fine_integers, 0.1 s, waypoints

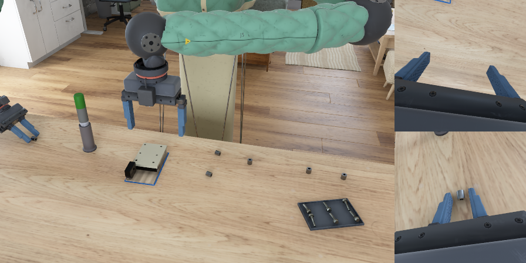R 560 -493 17, 7 76 -65, 100 -9 0, 32. L 793 81 293, 0 0 -100, 0 100 0, 110. Base. Camera 1413 334 721, -81 -21 -55, -24 97 0
55997,-49267,1735,-17918,-16377,-8292,3195,79281,8057,29321,-21,-31375,-22,11000,0,0,0

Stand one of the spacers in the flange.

55989,-49234,1797,-17898,-16350,-8305,2495,79267,8101,29329,-27,-31376,-33,11000,2,-35,5
